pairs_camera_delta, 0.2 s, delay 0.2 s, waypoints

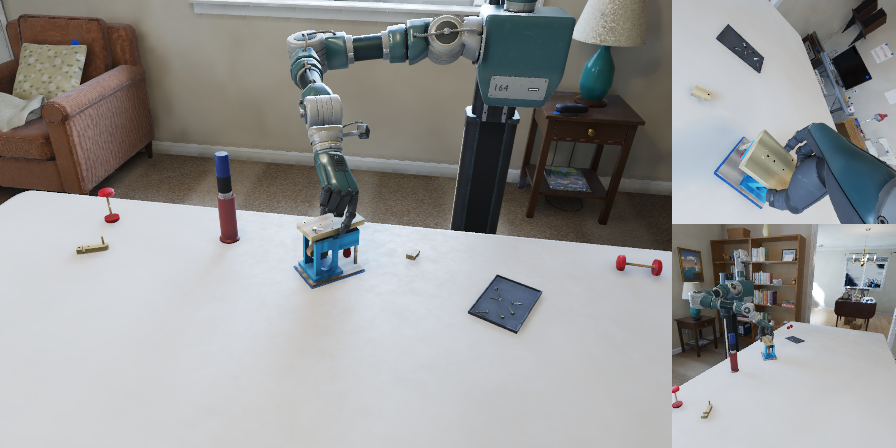R -5 -7 1092, -23 90 38, 53 44 -73, 36, tips 15 11 125, 15 80 125, 6 45 63, -11 43 56, -22 42 51. Base. Camera 662, 1 -86 -51

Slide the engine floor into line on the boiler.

position x=+0 y=-3 z=-3 rotation rx=-0.4 ry=+0.2 rz=-0.2 grip=-15 thumb thumb_x=+1 thumb_y=+19 thumb_z=-2 index index_x=+1 index_y=-18 index_z=-2 middle middle_x=+0 middle_y=+0 middle_z=+0 ring ring_x=+1 ring_y=+0 ring_z=+0 little little_x=+0 little_y=+0 little_z=+0 | base forward=+0 left=+0 turn_left=+0.0
